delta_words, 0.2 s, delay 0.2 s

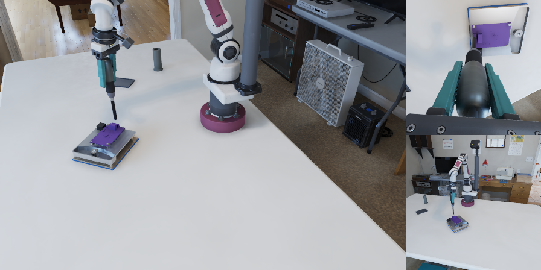R -306 496 986, -12 99 6, -47 0 -88, 36. Camera 721, 0 59 81, 100 0 0

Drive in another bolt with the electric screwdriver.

R right 24 up 1 near 9 tipaway 0 close 16
